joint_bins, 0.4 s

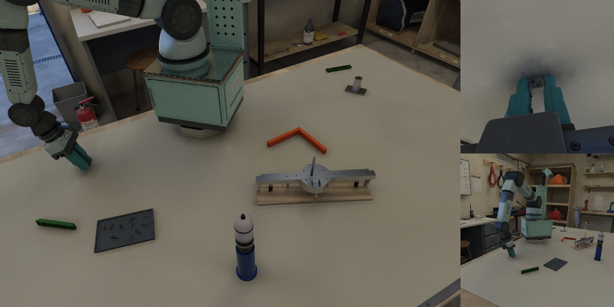R joints 42 60 -2 104 17 35 9, 304 -279 19, -12 31 -94, -93 -37 0, 19. Camera 799 422 670, -68 -28 -68, -32 94 -7

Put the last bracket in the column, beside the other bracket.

116 108 127 142 126 126 133 39
